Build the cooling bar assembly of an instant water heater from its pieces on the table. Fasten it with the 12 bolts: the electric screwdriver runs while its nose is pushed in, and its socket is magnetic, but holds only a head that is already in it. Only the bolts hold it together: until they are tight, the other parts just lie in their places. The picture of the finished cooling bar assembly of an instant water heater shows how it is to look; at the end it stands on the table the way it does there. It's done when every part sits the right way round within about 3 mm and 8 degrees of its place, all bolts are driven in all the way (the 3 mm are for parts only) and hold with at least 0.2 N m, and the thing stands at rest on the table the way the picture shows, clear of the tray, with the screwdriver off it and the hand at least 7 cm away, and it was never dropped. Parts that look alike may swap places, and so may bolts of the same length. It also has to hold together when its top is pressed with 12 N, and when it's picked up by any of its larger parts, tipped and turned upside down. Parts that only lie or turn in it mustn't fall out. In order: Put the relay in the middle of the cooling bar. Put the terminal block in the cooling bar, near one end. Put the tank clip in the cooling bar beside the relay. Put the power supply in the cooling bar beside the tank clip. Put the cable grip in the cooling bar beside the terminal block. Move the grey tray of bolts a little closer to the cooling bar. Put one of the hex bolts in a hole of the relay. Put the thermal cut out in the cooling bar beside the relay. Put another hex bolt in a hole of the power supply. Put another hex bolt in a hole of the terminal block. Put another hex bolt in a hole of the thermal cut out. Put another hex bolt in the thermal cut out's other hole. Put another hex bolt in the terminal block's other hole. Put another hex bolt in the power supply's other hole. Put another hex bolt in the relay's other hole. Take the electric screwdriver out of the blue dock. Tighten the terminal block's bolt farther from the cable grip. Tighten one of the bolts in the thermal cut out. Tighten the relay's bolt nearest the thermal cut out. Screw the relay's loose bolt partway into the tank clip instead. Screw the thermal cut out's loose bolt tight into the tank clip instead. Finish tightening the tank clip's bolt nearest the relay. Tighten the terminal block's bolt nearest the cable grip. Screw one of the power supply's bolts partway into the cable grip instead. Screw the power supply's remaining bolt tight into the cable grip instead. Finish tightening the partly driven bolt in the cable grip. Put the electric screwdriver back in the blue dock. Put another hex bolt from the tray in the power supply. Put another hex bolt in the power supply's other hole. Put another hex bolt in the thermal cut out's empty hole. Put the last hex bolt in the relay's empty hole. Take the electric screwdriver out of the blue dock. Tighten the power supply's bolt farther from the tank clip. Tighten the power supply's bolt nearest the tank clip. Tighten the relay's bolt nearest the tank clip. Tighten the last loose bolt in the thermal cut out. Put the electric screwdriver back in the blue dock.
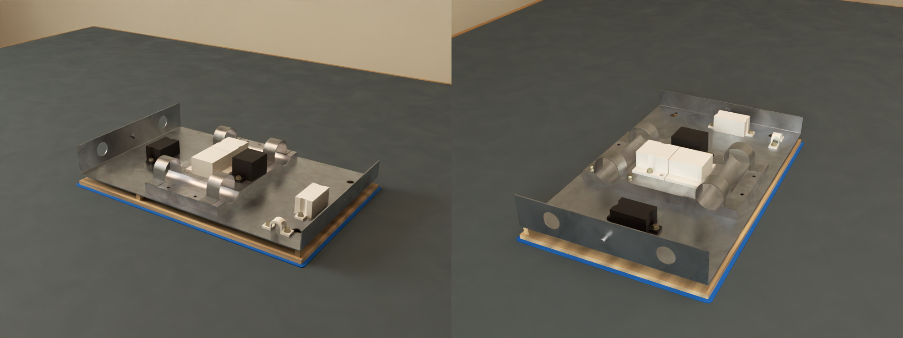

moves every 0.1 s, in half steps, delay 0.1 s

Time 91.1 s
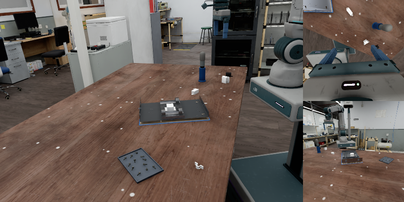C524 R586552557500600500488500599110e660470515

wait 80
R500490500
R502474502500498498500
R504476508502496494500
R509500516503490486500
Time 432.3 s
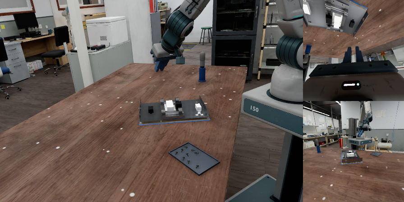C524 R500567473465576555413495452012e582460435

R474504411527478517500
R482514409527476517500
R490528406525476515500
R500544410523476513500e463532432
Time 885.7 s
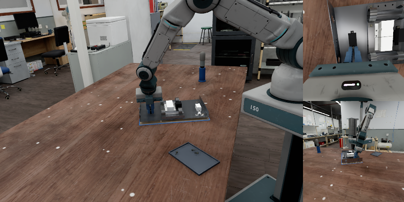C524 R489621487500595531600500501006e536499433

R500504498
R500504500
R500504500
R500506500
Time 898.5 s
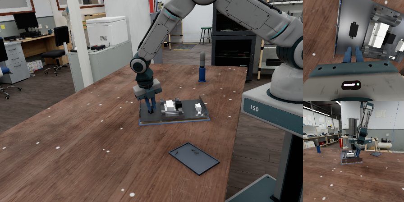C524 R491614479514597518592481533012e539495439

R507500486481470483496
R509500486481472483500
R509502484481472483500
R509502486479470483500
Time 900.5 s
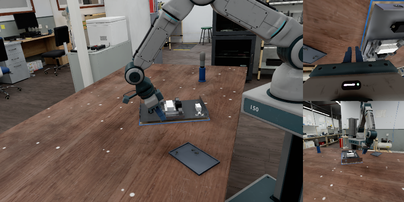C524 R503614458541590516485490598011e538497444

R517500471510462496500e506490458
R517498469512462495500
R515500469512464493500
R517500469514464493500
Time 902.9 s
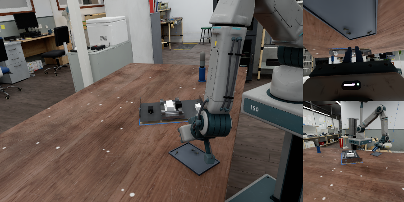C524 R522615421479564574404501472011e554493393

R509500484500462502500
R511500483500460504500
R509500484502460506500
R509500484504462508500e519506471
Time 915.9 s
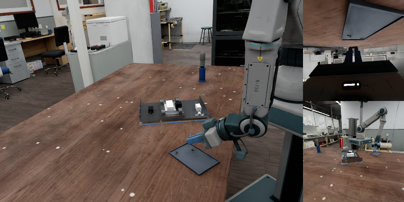C524 R520615418433556549440499420006e561495383

R429496571475520477500
R435494571473520479500
R443494571473520481500
R453496570471520483500
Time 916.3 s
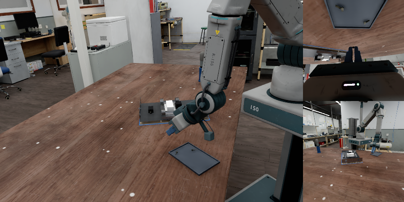C524 R505614433451574547428497430006e554486403

R461496570469520483500
R467496570469520485500e484488587
R469496566469518487500
R471496565471518487500
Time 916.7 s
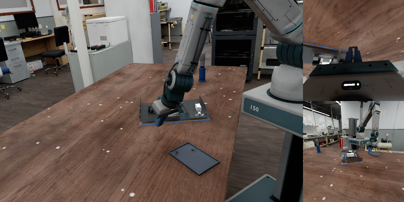C524 R496614447467588535418493443006e551483419

R473496565471518485500e494504662
R475496563471520483500e501516652
R475498565471520483500
R473498565471520483500
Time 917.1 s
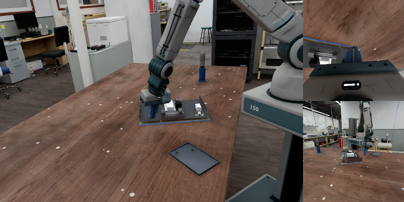C524 R490613461481596520410491458006e549483451

R475496567471522481500
R477496565471522481500
R483496569471522481500
R490496575471522483500
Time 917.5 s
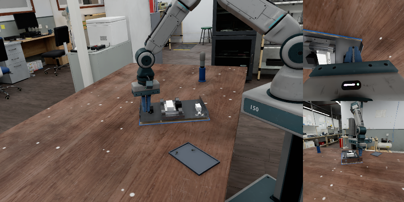C524 R484612475496600502404496474006e551493477

R504498582471522485500
R518498585471522489500
R526502579474520493500
R527508565480514497500
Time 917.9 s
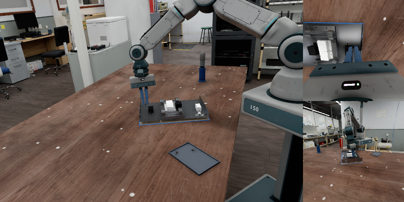C524 R484611492505598480401503490006e554505493

R520518541486510499500
R513526521492506498500
R508530510
R504526504498502500500
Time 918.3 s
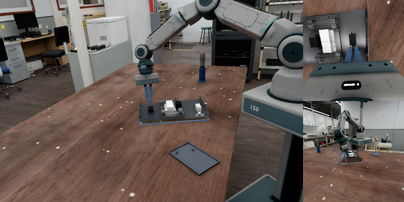C524 R489615502505595469400504498006e558512502

R502516500500502500506
R500506500500500500500
hold
hold
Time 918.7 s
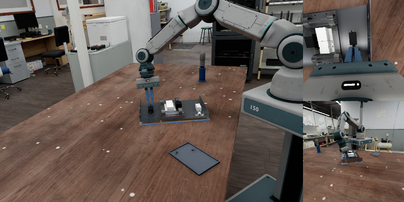C524 R489618503505595468400505499006e557514503

hold
R500500498
hold
hold
hold
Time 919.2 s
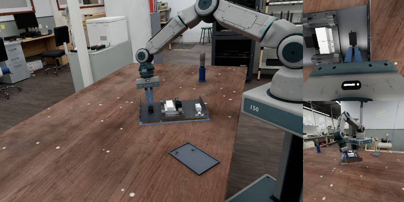C524 R489618503505595468400505498006e557514503

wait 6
R500504498
R500508498
R500510498
R500506500
R500504500
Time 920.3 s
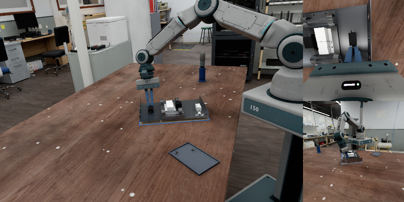C524 R489620502505595468400505498006e557515503

R502504500
hold
R500502500
R500504498
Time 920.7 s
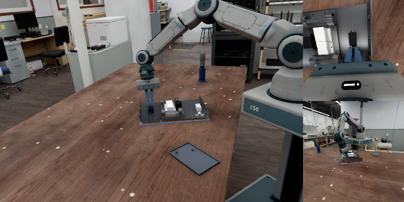C524 R489620502505595468400504498006e557515503

hold
R500506498
R500508498
R500510498
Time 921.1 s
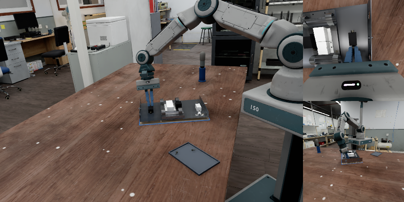C524 R489620502505595468400504498006e557515503

R502512498
R500500500
R500500498
hold
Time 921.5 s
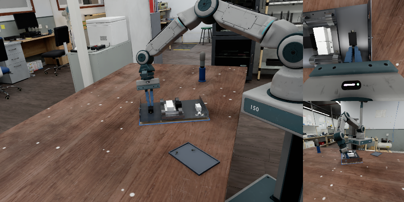C524 R489620502505594468400504498006e557515503

hold
hold
hold
R500500500
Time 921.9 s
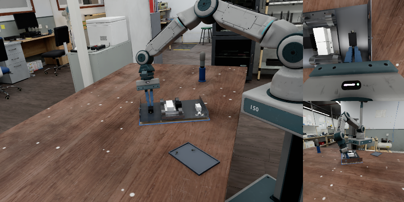C524 R489620502505595468400505498006e557515503

R500500498
hold
R500500496
R502502496
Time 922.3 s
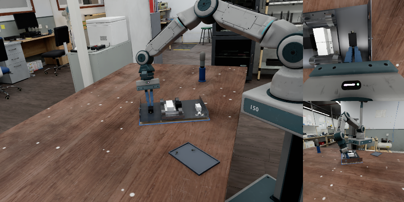C524 R489620502505595468400505498006e557515503

hold
R502500500
hold
R502498502
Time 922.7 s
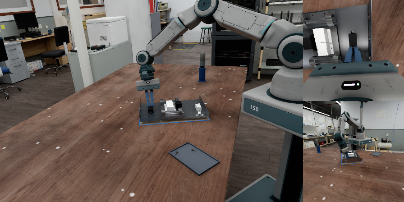C524 R489621502505595468400504498006e557515503

hold
R500498502
R498498502
R496500502
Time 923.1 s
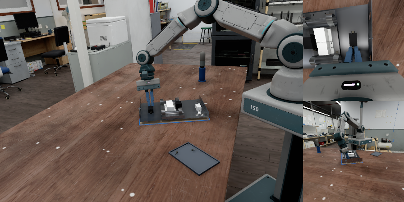C524 R489620502505595468400504498006e557515503

R496500500
R498500496
R500502496
R502500498
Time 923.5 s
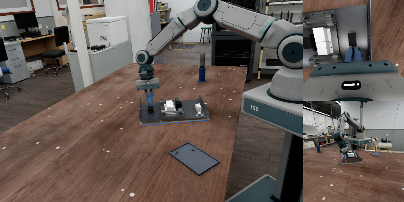C524 R489620502505595468400505498006e557515503

R504500500
hold
hold
hold
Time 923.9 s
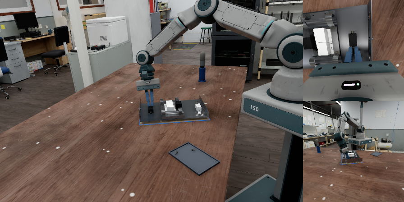C524 R489620502505595468400504498006e557515503

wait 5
R500502500
R500504500
R500504500
R500504500
R500504500
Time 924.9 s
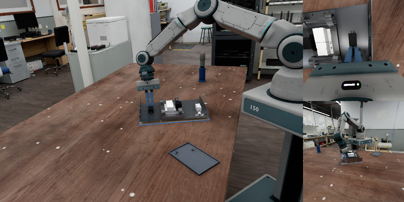C524 R489621502505595468400505498006e557516503

R500506500
hold
R500504496
hold
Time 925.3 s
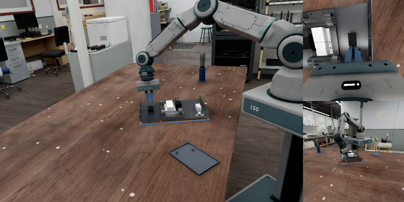C524 R489622502505595468400504498006e556516503

R502502496
R504502498
R506502498
R504502500
R504502502
